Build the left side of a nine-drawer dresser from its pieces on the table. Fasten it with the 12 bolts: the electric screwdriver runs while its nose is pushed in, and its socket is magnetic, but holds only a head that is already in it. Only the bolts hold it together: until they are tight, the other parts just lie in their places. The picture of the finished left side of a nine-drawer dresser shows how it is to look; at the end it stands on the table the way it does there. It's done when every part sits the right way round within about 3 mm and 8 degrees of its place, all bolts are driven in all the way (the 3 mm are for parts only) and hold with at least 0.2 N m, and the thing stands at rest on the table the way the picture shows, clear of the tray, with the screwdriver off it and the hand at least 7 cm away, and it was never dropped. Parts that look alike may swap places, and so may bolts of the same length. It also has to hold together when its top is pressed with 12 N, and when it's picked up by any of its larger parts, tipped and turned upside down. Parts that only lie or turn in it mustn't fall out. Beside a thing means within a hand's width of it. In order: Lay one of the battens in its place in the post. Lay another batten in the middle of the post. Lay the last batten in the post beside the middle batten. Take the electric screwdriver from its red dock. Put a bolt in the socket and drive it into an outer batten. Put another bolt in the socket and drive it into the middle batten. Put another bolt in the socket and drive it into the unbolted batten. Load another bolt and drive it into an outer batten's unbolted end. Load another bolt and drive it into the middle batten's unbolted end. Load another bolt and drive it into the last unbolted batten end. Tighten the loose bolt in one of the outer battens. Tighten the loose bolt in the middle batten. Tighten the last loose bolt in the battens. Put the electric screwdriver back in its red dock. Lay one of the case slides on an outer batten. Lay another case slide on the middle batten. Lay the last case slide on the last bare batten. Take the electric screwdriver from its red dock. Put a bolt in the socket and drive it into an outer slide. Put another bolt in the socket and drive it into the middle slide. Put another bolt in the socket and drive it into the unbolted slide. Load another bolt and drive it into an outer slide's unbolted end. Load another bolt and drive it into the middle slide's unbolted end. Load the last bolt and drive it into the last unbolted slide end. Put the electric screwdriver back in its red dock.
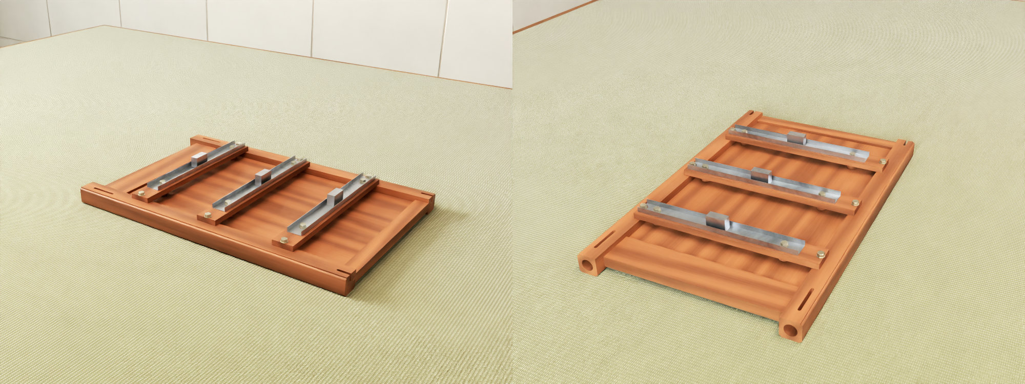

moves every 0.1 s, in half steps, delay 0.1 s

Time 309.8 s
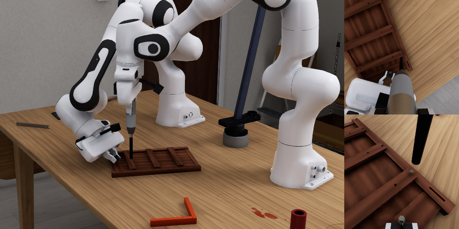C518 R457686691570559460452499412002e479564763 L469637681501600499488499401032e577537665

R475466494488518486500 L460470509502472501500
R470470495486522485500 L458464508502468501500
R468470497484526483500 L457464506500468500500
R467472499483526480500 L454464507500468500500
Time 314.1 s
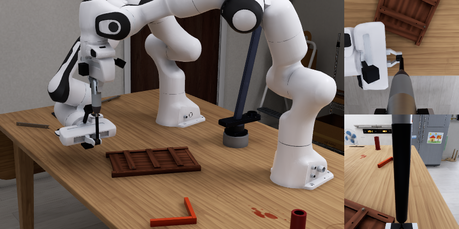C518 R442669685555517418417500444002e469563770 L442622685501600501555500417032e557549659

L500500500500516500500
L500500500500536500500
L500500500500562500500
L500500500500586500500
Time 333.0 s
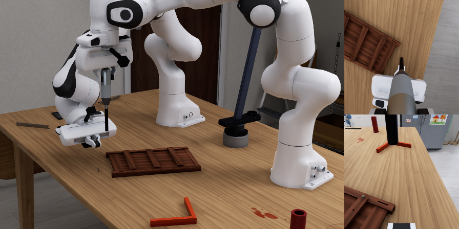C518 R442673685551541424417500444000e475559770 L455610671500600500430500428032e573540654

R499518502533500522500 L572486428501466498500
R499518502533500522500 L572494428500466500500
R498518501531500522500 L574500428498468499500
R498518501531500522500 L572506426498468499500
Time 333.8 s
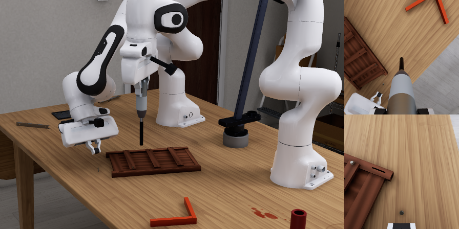C518 R441680687532583454417500444000e488557766 L485614641501600500472501404032e592533687

R499518504531500522500 L539524460498484499500
R499518502533500522500 L525516472500488500500
R498516501533500522500 L515508486
R499516504531500522500
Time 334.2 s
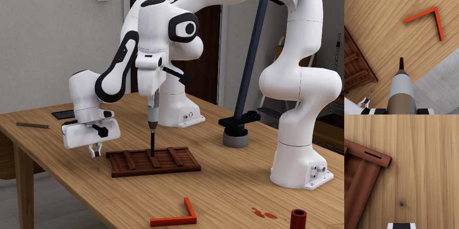C518 R440683687518595475417501444000e496560761 L491618634501600501481501402032e592533689

R498518506529500521500 L502500499
R499524504527500521500
R499526504524500518500
R499528502519498514500
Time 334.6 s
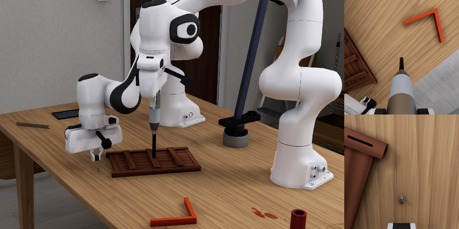C518 R440688688504600494417500444000e504565756 L491618634501600500480501402032e593533689

R499528502512500508500
R500526500505500504500
R498520501
R499512502
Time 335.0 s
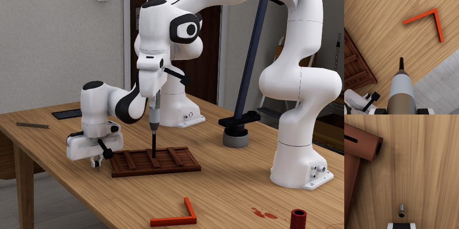C518 R440693688500600500417500444000e505570753 L491618634501600500480500402032e593533689

R500504500
hold
R499500498
R501500496
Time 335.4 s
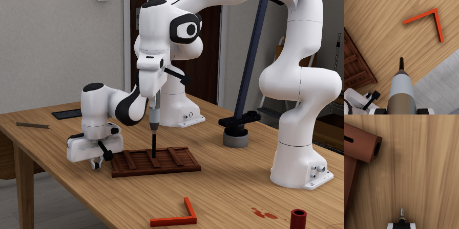C518 R440694688500600500417500444000e505570753 L491618634501600500480501402032e593533689

R504500495
R504500495
R501500496
R501500496
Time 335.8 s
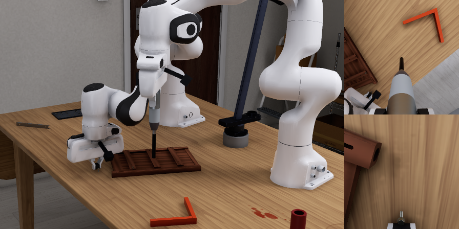C518 R440694687500600500417500444000e505571753 L491618634501600500480501402032e593533689

R503498497
R505494497
R504490495500500500514
R504486495500500500511
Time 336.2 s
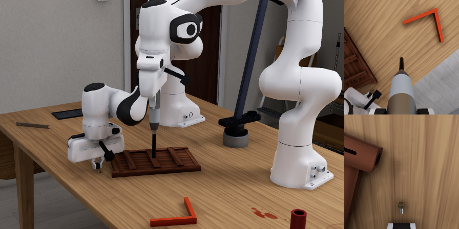C518 R441693686500600500417500444000e506570753 L491618634501600500480501402032e593533689

R506482495
R506480493
R507484492
R504488493
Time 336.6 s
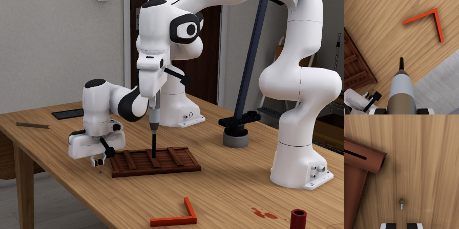C518 R442689685500600500417500444011e507568754 L491618634501600500480501402032e593533689

R502492494
hold
hold
hold
hold
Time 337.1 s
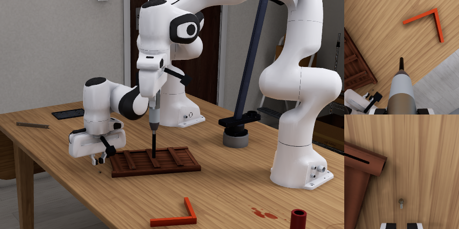C518 R442688684500600500417500444011e507568754 L491618634501600500480501402032e593533689

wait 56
R500502500
R500508500500498500500
R499514502500496500500
R498522501500496500500
R498524501500496500500
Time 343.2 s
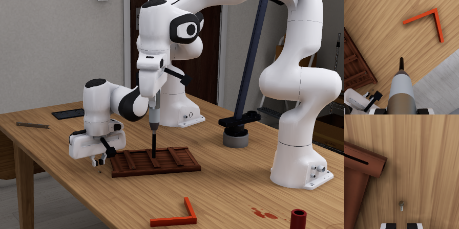C518 R442690684500600500418500443011e506570753 L491618634501600500480501402032e593533689

R499522502
R500514500
R500510500
R499508502
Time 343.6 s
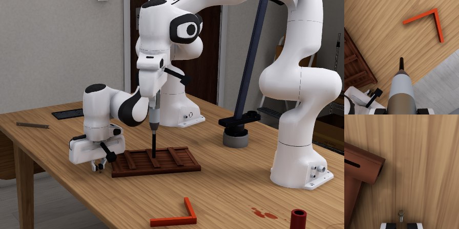C518 R442694685500600500419500441011e506572752 L491618634501600500480500402032e593533689

hold
R500502500
hold
R500502500
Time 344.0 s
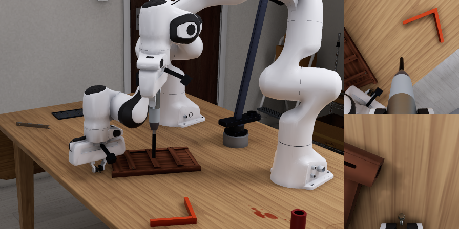C518 R442695685500600500419500441011e505572752 L491618634501600500480501402032e593533689

R499502502
R499502502
R500502500
R501502498
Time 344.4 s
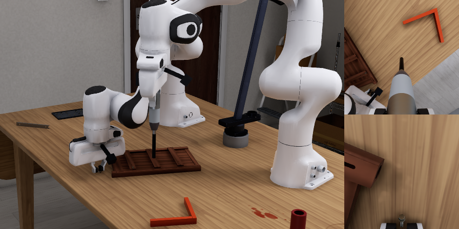C518 R442695685500600500419500441011e505572752 L491618634501600500480501402032e593533689

hold
hold
R500502500
R500502500500500500489
hold
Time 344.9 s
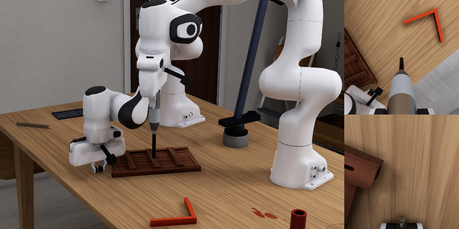C518 R442696685500600500419500441011e505573752 L491618634501600500480501402032e593533689

R502502501
R502502501
hold
hold
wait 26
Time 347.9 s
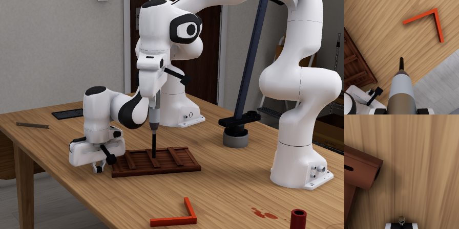C518 R442696685500600500419500441002e505573752 L491618634501600500480501402032e593533689

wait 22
R502500501
R502496501
R500486500498500499500
R496476501495500496500e500484508 L498496501500498500500
R496472501490500493500 L492492506500496500500
